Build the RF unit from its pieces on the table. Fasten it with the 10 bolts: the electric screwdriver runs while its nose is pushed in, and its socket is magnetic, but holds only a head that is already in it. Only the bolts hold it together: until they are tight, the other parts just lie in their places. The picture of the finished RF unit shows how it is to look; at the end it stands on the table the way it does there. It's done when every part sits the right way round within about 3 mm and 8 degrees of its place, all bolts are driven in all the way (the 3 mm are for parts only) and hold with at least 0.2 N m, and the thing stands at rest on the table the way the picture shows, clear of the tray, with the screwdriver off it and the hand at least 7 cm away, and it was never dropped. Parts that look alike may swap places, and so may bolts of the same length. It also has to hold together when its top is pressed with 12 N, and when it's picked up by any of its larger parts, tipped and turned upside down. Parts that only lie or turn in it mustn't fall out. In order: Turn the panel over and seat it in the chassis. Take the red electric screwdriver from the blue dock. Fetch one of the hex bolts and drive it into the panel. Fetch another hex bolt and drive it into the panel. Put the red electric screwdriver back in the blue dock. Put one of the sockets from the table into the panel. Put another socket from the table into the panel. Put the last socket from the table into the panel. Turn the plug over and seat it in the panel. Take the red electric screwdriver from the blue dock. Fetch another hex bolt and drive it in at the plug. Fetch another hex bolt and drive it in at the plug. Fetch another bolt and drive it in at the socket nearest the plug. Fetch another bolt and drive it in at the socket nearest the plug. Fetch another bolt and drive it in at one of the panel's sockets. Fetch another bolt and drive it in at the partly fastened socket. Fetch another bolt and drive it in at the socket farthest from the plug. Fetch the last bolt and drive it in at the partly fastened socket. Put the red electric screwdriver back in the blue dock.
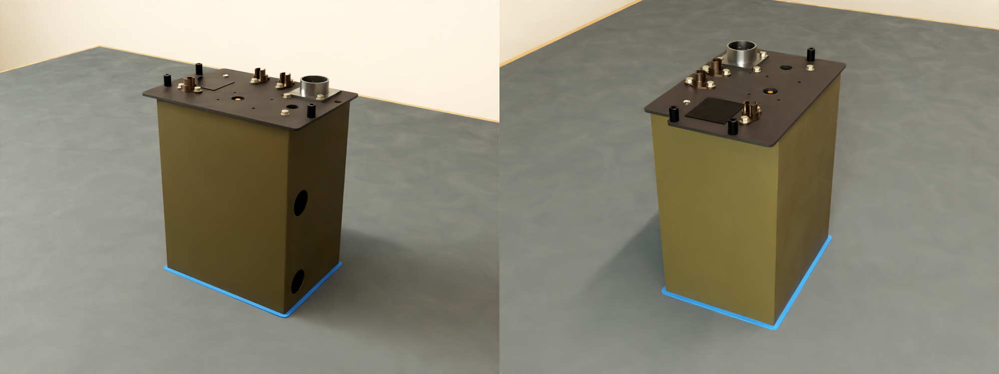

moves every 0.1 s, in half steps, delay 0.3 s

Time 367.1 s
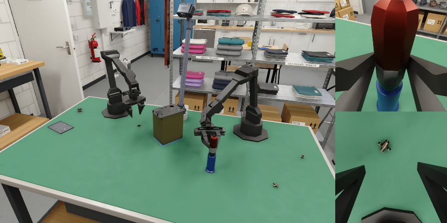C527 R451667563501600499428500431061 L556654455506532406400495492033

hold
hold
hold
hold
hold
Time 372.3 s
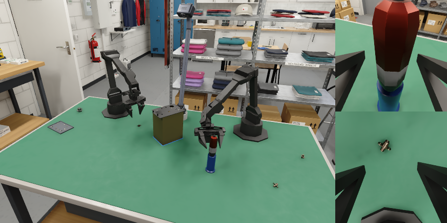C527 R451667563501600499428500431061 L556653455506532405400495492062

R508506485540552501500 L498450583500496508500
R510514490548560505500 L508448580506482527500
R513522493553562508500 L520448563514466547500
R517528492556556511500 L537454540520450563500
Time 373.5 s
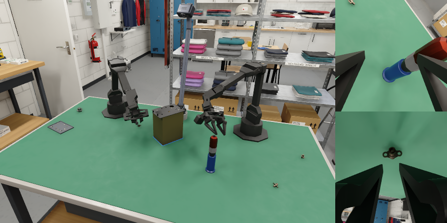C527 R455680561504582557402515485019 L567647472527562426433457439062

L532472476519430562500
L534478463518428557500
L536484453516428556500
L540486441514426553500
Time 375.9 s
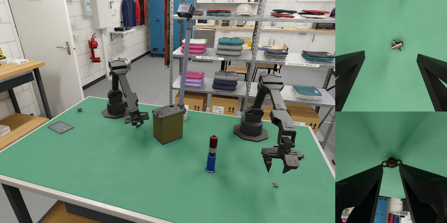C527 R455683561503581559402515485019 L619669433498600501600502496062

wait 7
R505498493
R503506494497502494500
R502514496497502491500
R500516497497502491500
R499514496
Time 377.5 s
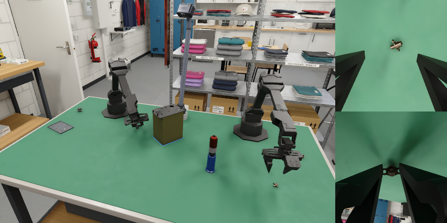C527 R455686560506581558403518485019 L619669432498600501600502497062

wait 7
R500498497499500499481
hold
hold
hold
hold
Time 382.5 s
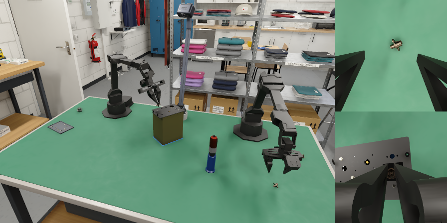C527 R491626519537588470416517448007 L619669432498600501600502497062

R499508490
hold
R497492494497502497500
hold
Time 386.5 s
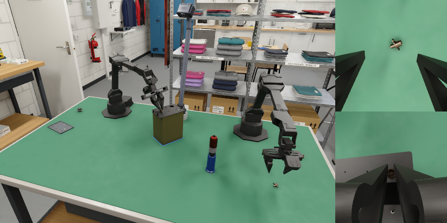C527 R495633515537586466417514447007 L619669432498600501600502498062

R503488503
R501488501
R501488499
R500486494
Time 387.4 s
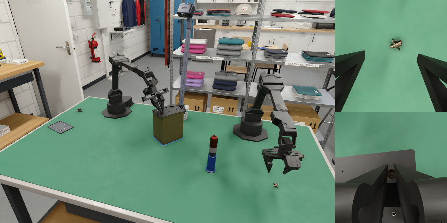C527 R495635516537587466417515446007 L619669432498600501600502498062

R499488490
R500486492
R502484496
R500484500
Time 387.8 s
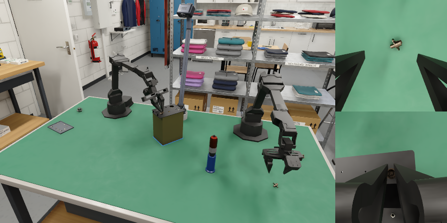C527 R495635515537586466417515446007 L619669432498600501600502498062

hold
R501484501
hold
hold
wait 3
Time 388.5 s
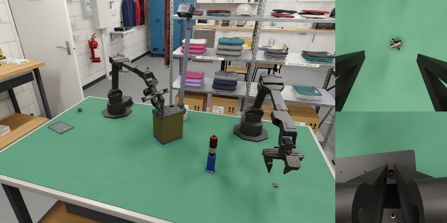C527 R495636515537587466417515446007 L619669432498600500600502498062

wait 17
R501484501496500498500
R504486502493498501500
R506484500489496502500
R506474503483496502500
R504466504480498499500
R503466506479500498500
R503466506477500496500
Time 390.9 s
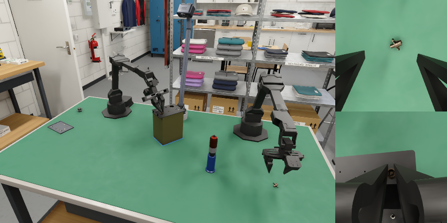C527 R495636515536586465417512445007 L619669432498600500600502498062

R503466506477498496500
R504466507477498496500
R504468507479498495500
R504470507480500496500
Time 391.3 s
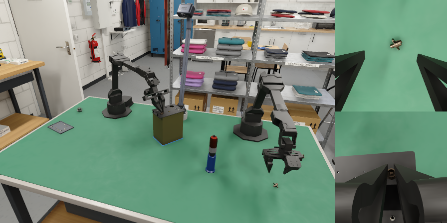C527 R496636516534584458417505444007 L619669432498600500600502498062

R503472506
R503474506
hold
R503468503492498494500
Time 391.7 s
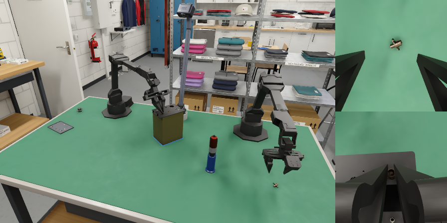C527 R496636516533581451417500444007 L619669432498600500600502498062

hold
hold
hold
hold
hold
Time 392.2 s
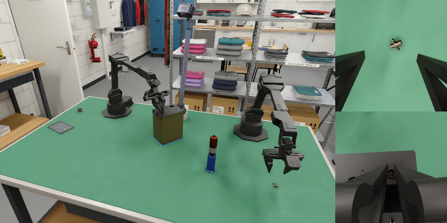C527 R496637516533580450417499444007 L619669432498600500600502498062

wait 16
R503466503495500494515
R503466503495500494510
hold
hold
hold
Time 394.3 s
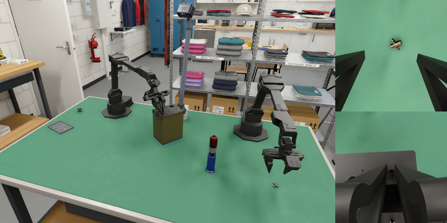C527 R496637517533580450417499444013 L619669432498600500600502498062

hold
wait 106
R501458501 L500488494497494503460
R498434504493498493500 L503496497498480507460
R481422506497502494500 L504502502502464511464
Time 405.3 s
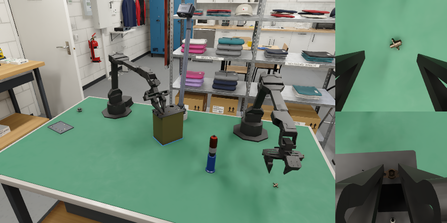C527 R496637517533580450417499444017 L619669432497600500600503498062

R447422508503508494500 L506510503505448517500
R409436511513518493500 L505514506508436520500
R379454511520526492500 L503514506510428523500
R365472519524530494500 L501514504512422524500
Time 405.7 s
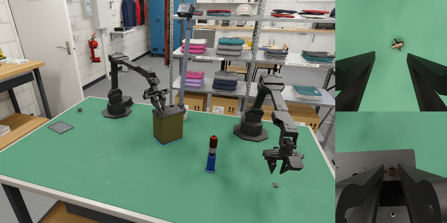C527 R495634518533581451418499443017 L619670432494600501599506509033

R363484529527530494500 L503512503513418526500
R368492538528528495500 L504512502516418526500
R370498542530528494500 L504510502516418526500
R370506545530528497500 L504508499519418526500
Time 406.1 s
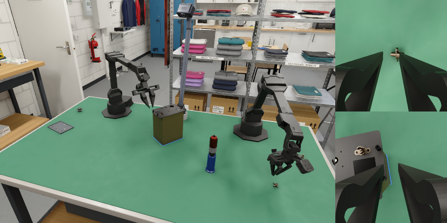C527 R478631520528586458411507455017 L619673433481598503587515547020

R372512548530530497500 L506506497520418525500
R375518551530530500540 L506504495522418526500
R378520553530530500540 L509502495522420526500
R379522555530530500540 L507500493524420526500
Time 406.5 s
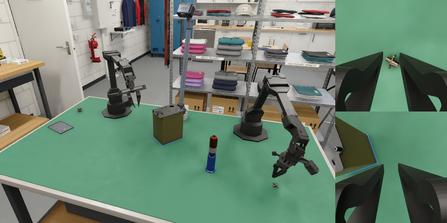C527 R457634526523593471405515472017 L619676434467595501555518582020

R380524556530532500534 L510500493524420526500
R382526558530534500500 L510498490527422526500
R385526561528534498500 L515498489526424528500
R387528564528536498500 L515496489526428528500
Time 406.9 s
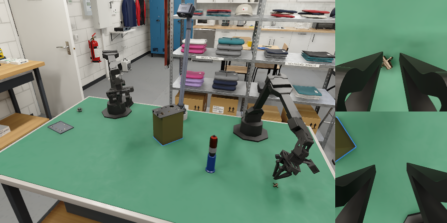C527 R438640534518597485402517491041 L620677434455589497512509599020

R387528567528538498500 L516496488523434525500
R389530568527540497500 L515496489522442521500
R388530571526542498500 L513496488519452518500
R391530574524544497500 L510502490514462515500
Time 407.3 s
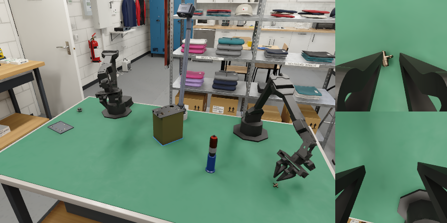C527 R419646543517599500402516514061 L621678433446583490471492595020

R394530577524546497500 L509510492507476510500
R398532581523546495500 L506514495
R402532586520548495500
R405534588517552495500 L504502496
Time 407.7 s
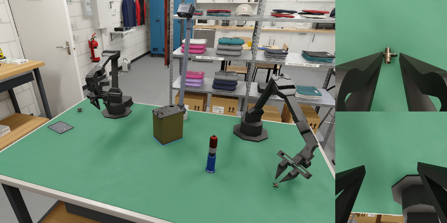C527 R402652554519597512409514538061 L623679431441580485450479584020

R405534588514554498500
R406532587510556502500
R406532587505556506500
R406530587503556509500
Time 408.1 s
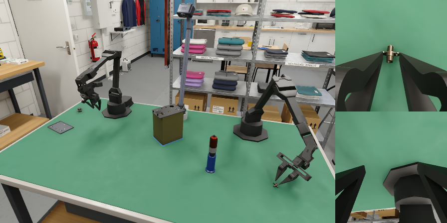C527 R386657568526595517423510563061 L623681431441579484447477582020

R403530587498554513500
R402526588497554517500
R398520590495552524500
R395514592495550530500
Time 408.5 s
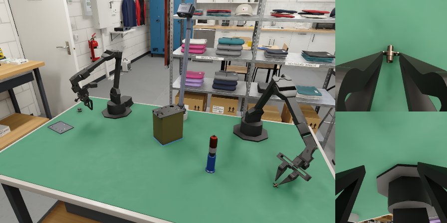C527 R371663581528595511446506584061 L623681431441579484447477582020

R395508595496548534500
R403502595497544532500
R414498593499538531500
R429494585502532528500
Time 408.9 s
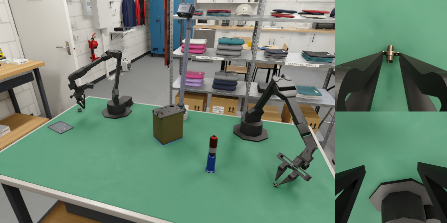C527 R355666595519598502471504596061 L623681431441579484447477582020

R439492576502526526500
R452490563503522521500
R463490554502518517500
R470490541502512514500
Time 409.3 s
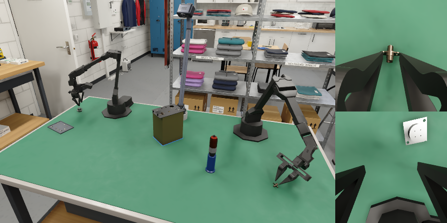C527 R344667609504600499492501600061 L623681431441579484447477582020

R478490526501508510500
hold
R487490507
hold
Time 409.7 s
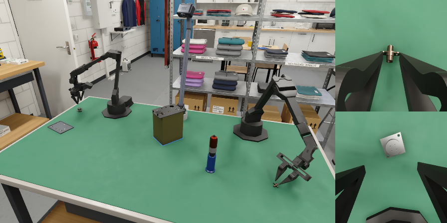C527 R340667617497600500502500600061 L623681431441579484447477582020

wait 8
L504496496
L504502496499500501500
L506508497
L506510497498500504500
L506504497
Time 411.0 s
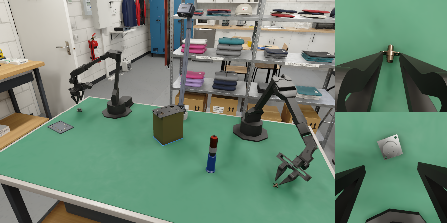C527 R339667618497600500503500600061 L623682431441579484447477582020

hold
hold
hold
hold
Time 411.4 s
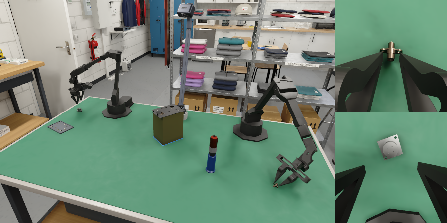C527 R339667618497600500503500600061 L623684431440578485448476582019

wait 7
L504496496499498501481
hold
hold
hold
hold
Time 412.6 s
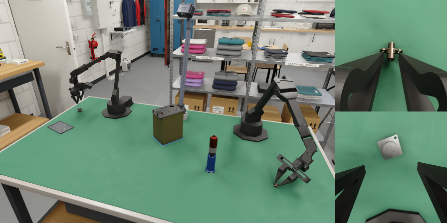C527 R339667618497600500503500600061 L623684431439578484448476582013

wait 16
L505474493497498500500
L505444487494498500500
L493414493493508498500
L476388501490522495500
L448382518488544492500
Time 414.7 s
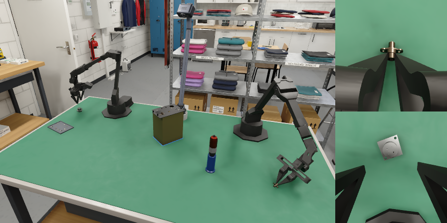C527 R339667618496600500503500600061 L623684431439578484448476582007

L419394539486568491500
L402404556486586488500
L399408564485594487500
L401408567482594484500
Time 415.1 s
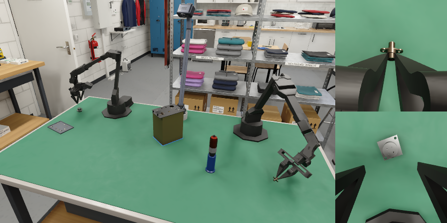C527 R339667618496600500503500600061 L621675433439578490454475585007

L404404564479592484500
L404400562475590482500
L404398559471588483500
L403396557467586485500
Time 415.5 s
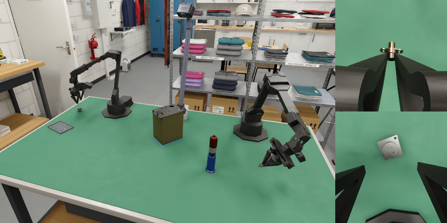C527 R339667618496600500503500600061 L606665444445582516498479598007

L403396554464584487500
L402396553461578490500
L400396552459574491500
L398398551458572496500
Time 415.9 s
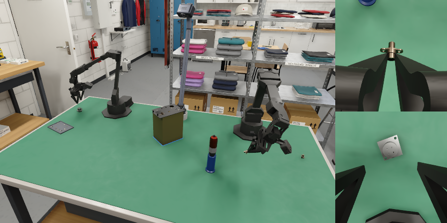C527 R339667618496600500503500600061 L592654454464588530543487589007

L395400551456570497500
L395402554456566503500
L393404558454564507500
L392408562454562510500
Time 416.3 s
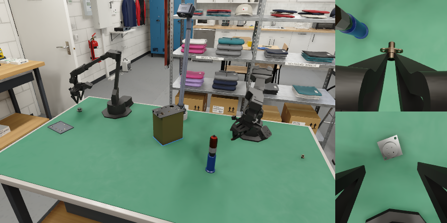C527 R339667618496600500503500600061 L577642463482595526575496566007

L390412564456560511500
L387424567458560514500
L384436566461558514500
L383446571464556514500
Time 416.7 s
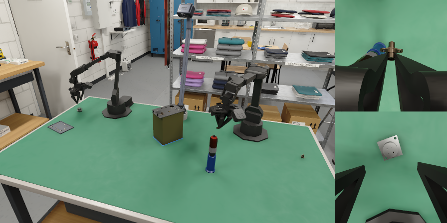C527 R339667618496600500503500600061 L560632472489599512594506535007

L384450575465554516500
L384458581468554516500
L387462584471554519500
L389466589471552519500
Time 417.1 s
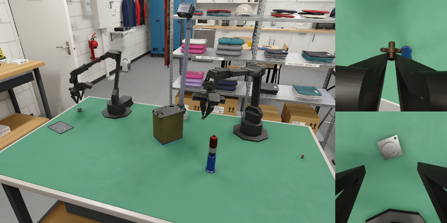C527 R339667618496600500503500600061 L543625482486599497599514502007

L390472594474550519500
L393480597475548517500
L396486599478548518500
L400494601478546518500
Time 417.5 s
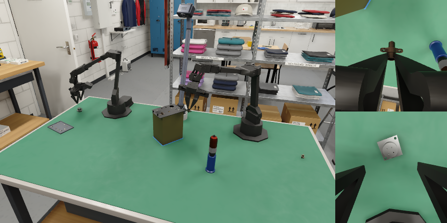C527 R339667618496600500503500600061 L526622495478597488594518471007

L406498601481546518500
L413500600482542516500
L421500595484538515500
L433502584485532514500
